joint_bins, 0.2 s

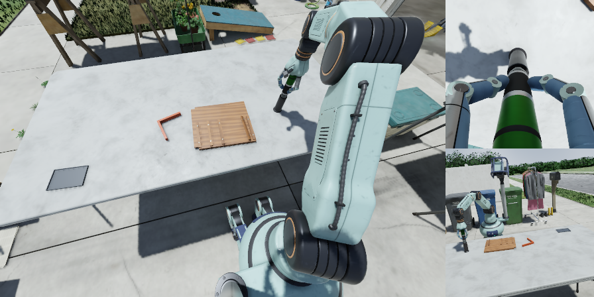R joints 25 37 65 6 68 -26, 548 -254 153, 2 1 -100, 100 -1 2, 27, tips 0 -24 145, 17 10 145, -18 11 146. Torso joints 180. Base. Head -14 62. Camera 41 194 650, 46 -11 -88, -24 -97 0

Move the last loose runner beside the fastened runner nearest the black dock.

128 128 128 128 128 128 24 128 110 138 148 139 146 107 141 146 128 128 128 128 128 128
